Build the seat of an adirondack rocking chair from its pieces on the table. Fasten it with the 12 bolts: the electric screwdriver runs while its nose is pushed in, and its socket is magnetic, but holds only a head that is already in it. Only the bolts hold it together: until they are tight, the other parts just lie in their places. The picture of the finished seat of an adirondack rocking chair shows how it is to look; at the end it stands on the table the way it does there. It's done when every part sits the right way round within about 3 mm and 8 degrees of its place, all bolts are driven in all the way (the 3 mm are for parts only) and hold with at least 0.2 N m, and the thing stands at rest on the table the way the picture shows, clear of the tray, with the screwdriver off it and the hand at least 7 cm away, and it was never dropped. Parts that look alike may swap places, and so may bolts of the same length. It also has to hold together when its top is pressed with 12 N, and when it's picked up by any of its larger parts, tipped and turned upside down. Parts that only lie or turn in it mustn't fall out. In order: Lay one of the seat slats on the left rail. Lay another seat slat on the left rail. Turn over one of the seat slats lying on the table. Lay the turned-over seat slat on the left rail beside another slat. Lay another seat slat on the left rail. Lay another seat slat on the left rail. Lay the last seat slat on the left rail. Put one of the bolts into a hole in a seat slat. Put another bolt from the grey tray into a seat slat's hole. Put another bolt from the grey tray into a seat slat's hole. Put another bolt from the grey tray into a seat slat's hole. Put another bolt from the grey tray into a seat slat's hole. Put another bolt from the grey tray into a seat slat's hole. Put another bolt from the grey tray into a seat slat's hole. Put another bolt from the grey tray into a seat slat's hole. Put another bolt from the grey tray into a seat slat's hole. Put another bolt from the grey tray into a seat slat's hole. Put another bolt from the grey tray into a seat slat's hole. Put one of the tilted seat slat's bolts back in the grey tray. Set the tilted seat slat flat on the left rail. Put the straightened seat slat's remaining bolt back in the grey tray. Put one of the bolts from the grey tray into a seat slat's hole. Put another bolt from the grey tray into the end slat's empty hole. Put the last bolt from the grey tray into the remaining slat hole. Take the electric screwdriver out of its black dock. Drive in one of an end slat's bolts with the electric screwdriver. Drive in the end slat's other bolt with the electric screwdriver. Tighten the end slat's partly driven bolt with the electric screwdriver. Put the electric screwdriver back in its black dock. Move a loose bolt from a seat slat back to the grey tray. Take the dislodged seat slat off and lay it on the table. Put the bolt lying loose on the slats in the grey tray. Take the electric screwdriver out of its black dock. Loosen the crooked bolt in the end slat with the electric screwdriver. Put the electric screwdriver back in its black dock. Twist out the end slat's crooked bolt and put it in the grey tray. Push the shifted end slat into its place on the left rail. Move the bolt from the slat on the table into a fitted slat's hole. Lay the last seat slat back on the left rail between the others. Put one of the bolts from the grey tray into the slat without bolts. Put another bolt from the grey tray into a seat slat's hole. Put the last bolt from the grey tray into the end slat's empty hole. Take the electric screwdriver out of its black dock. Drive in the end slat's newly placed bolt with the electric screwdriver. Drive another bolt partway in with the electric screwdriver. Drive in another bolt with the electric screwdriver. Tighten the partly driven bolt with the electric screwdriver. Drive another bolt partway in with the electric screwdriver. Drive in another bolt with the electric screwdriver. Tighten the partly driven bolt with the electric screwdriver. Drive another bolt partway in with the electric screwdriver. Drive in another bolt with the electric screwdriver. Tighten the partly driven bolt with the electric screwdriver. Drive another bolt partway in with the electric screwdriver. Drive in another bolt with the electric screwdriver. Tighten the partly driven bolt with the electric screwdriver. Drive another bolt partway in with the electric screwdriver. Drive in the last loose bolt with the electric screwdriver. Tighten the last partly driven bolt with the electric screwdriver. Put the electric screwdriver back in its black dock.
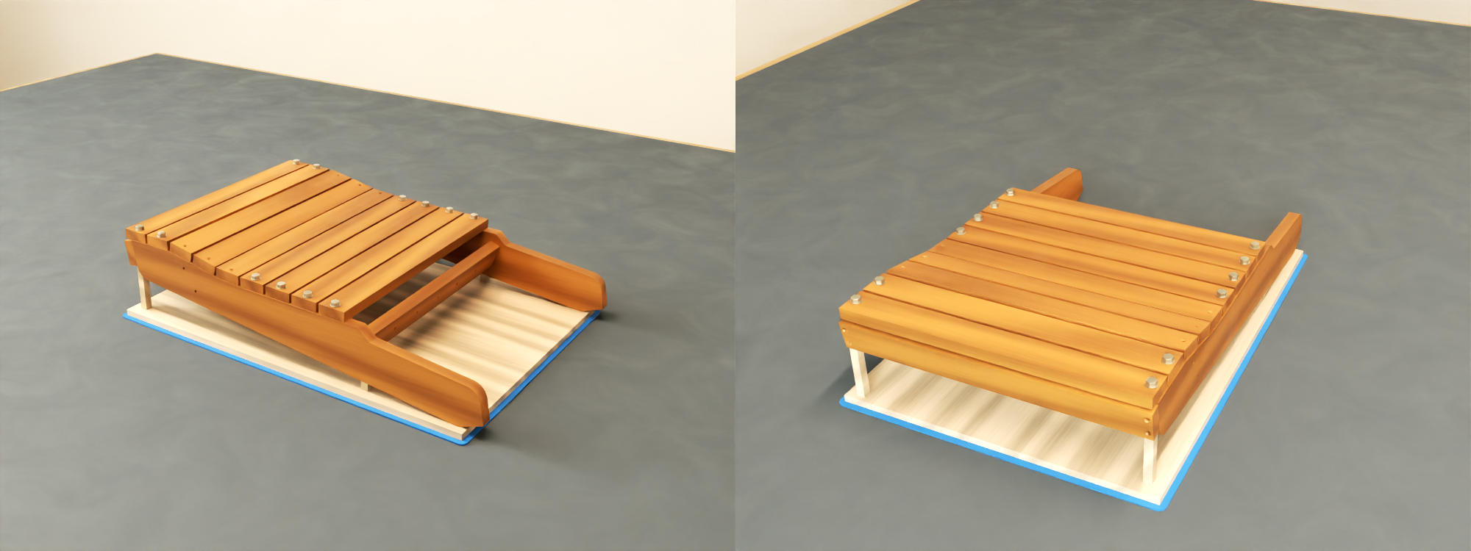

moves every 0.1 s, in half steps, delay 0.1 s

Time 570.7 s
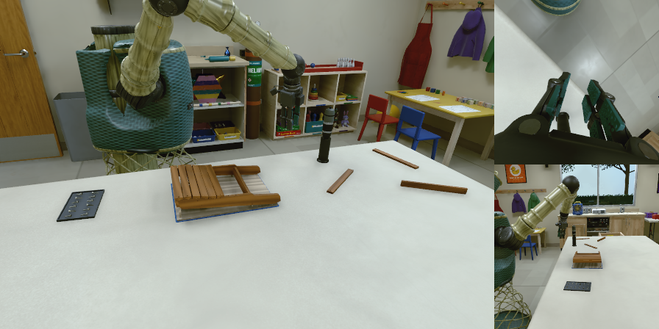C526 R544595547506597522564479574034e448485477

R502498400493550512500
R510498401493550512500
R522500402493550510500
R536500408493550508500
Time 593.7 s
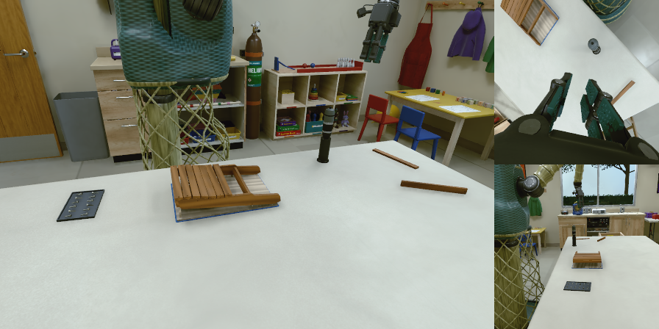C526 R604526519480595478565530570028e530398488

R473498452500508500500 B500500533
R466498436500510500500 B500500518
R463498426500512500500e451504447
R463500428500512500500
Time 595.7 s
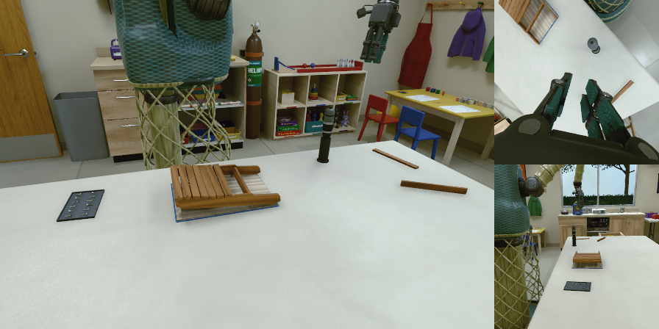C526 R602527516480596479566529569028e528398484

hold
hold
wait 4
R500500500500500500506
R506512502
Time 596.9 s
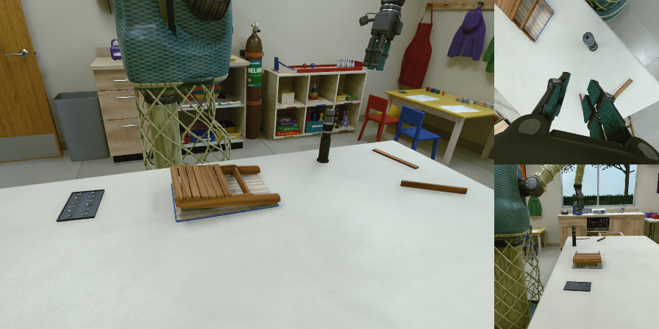C526 R605532517480596479567529569034e534401486

R553584511505508492500
R553584511505508492500
R553586513505508490500
R555584515507508490500
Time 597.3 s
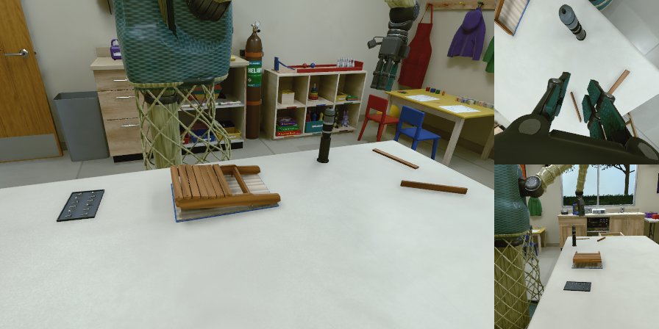C526 R618553519484597484572523565034e548412488

R555582513507508490500e550562505
R555584511507508490500
R553586511507508490500
R553586515505508490500
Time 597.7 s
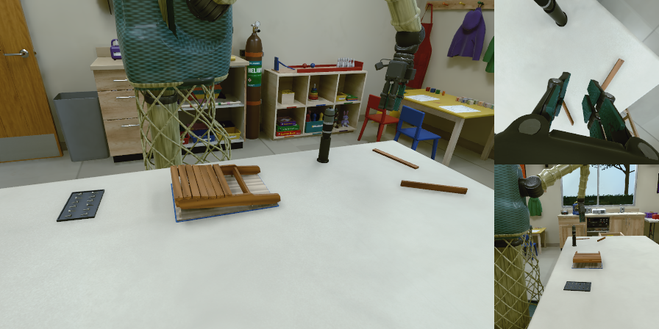C526 R629568521488599489577516562034e560425491

R553584517505508490500
R555584517507510490500e543574513
R555584513507510492500
R553584509507508492500
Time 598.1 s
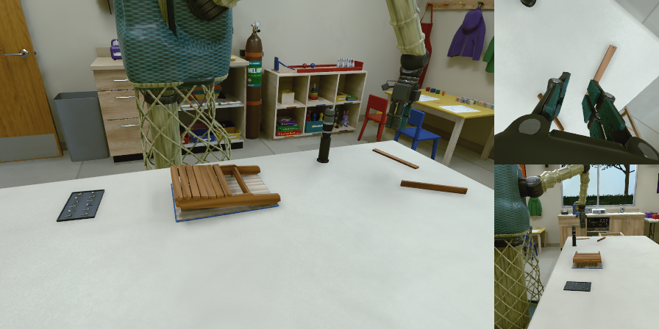C526 R641587524493600493581509557034e571440496

R553584513507508490500
R547582513505508492500
R541578509506506494500
R528568506
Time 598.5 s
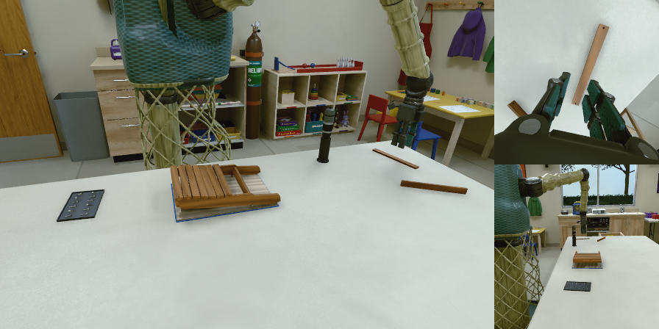C526 R653608527498600499585503552034e579457500

R512552503502502496500
R504530506
R500508504
hold
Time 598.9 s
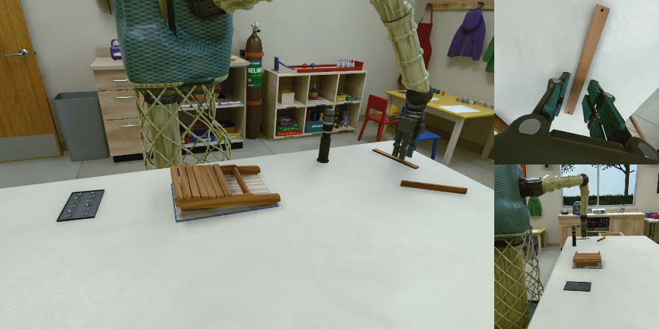C526 R656618527499600500586501551034e583467503

hold
hold
hold
hold
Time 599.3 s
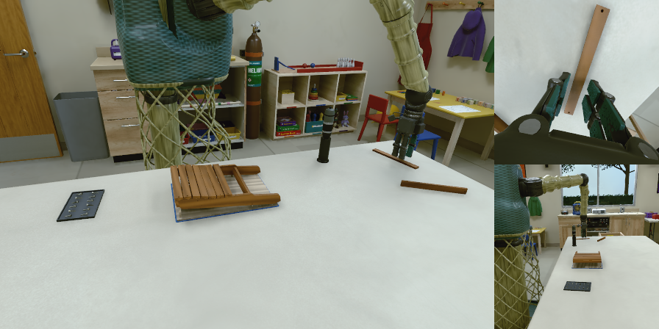C526 R656618527500600500586500551034e583467503

hold
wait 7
R500500502
R502510502
R502518502
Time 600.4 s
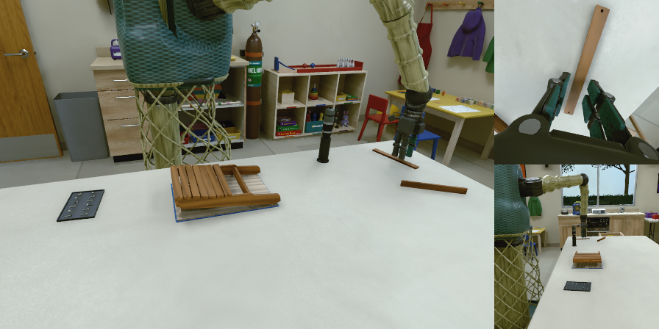C526 R656618527500600500586500551034e583467503

R502520502
R500518502
R498512500
R500504502
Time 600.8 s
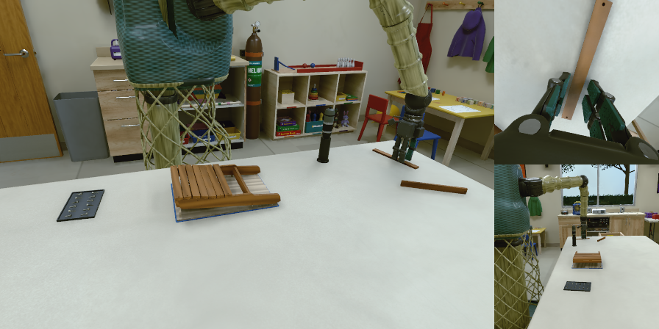C526 R656622528499600500586500551034e584470505

R500500502
R500502502
R500500500500498498483
hold
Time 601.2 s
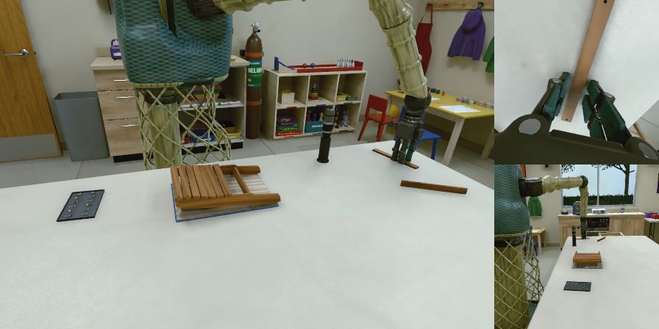C526 R656623528500600500586500551034e584471505

R498498500500500500500
hold
hold
R500498502500500500494
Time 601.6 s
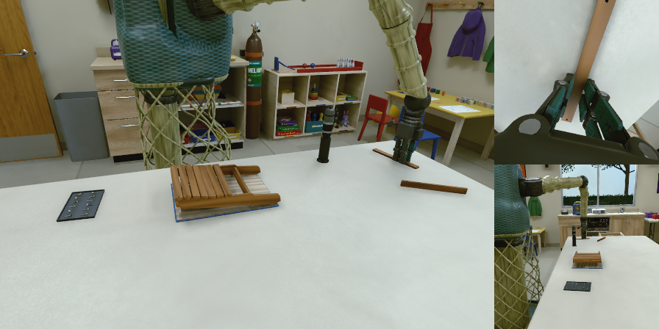C526 R656623528500600500586500551021e584471505

hold
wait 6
R498494500
R498478500
R498456500500502500500e489470487
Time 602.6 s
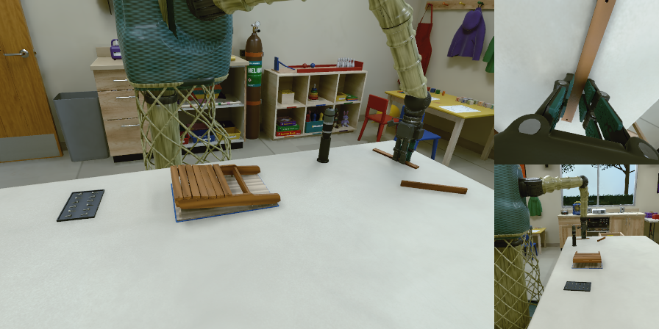C526 R656623528500600500586500551020e584471505

R496432498500506500500
R488416493498512502500
R473408486498526504500
R454418473498540504500
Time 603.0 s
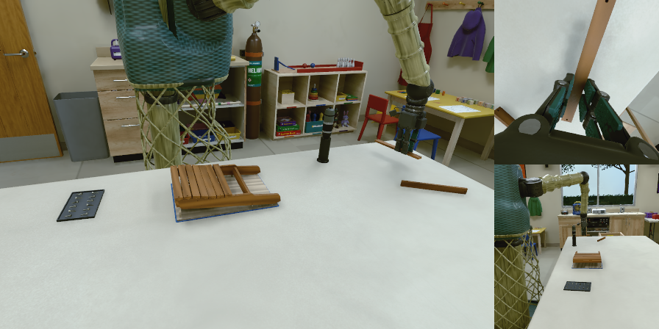C526 R655610527501600500588500547020e580460502

R433442460498548506500e462430468
R419466451496554506500
R412488445496558506500
R410496445496558506500
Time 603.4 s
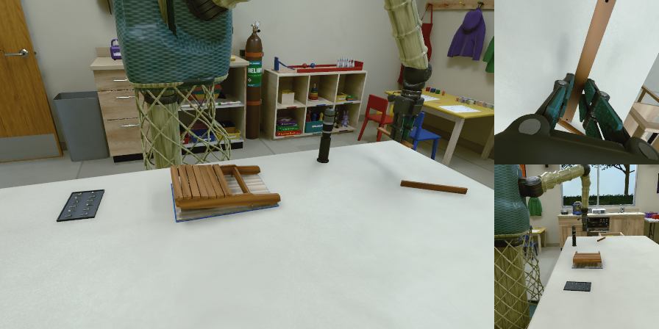C526 R642597519498600499599502515020e573444496

R408498446494558506500
R408496444494558506500e478460493
R408496446494558506500
R407498448494558504500
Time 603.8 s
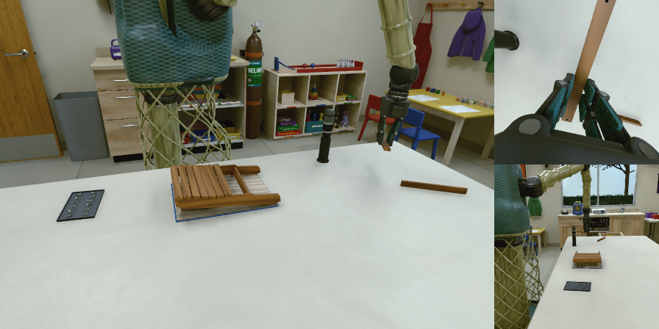C526 R623596507494600498596505472020e567435494

R407500452492558504500
R403498454492558506500
R403498458492556506500
R401500460490556505500
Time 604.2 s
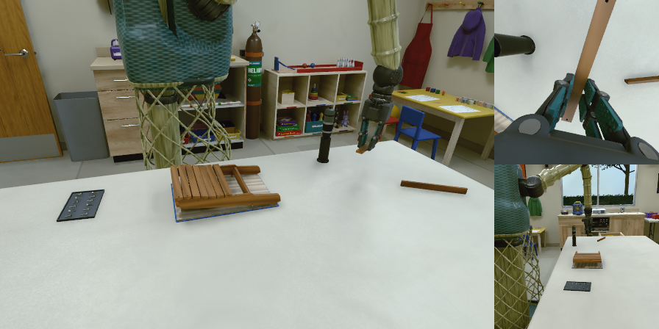C526 R603596496490599497575506434020e564427495

R403500462490558505500
R404500466490558505500
R402500468490556505500
R400500470490556503500
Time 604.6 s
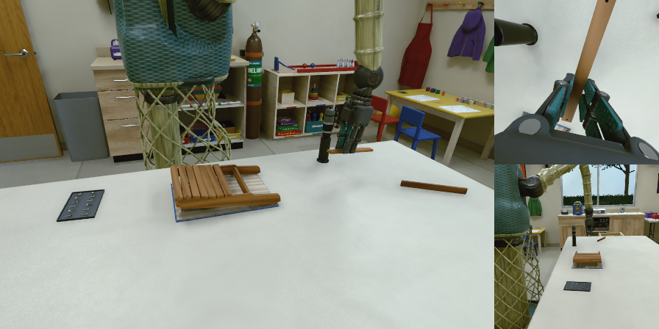C526 R585596489486599496545503411020e563422499

R398500474488556503500
R396500476488556503500
R394500478488556503500
R397500480488554503500
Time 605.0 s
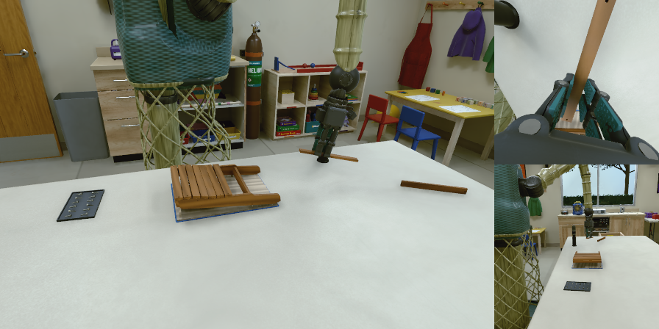C526 R563596482483598495504496400020e563420500

R397500482486554505500
R399498486486556503500
R399498486486556503500
R397498484486556503500
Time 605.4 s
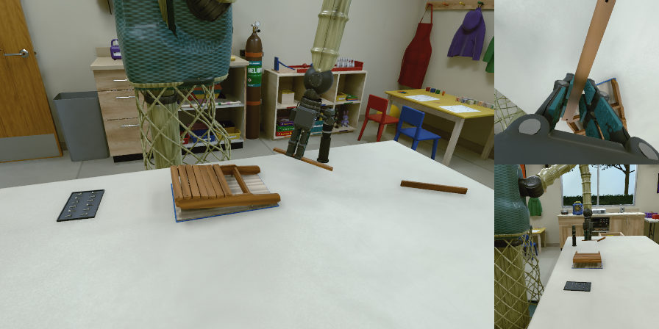C526 R538597478479598494458485410020e562422498

R395498484486554501500
R397498484484554501500
R397498484484554501500
R397498484484552501500
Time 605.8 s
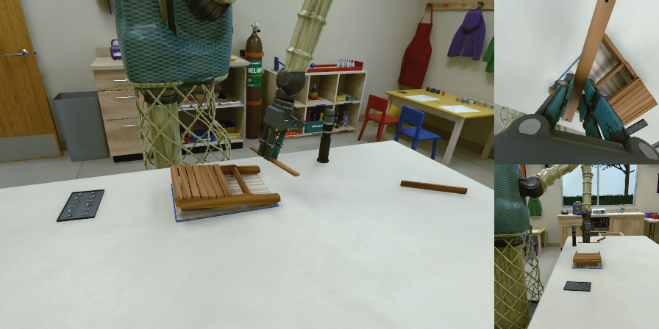C526 R518596475476597494429478433020e557424489

R397500484486546503500
R401510484488536503500
R425530489492520500500
R449548493496510500500
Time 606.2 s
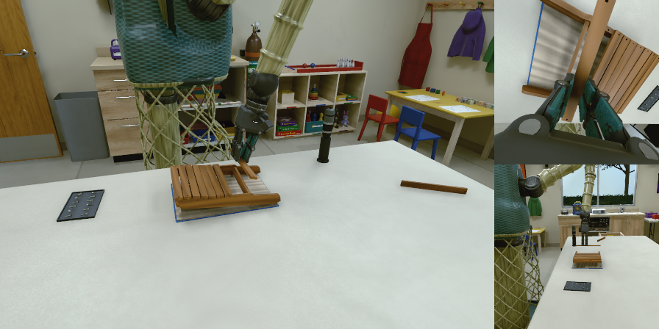C526 R493597471472596493410471468020e548428476

R478546495
R494534500
R500518502
hold
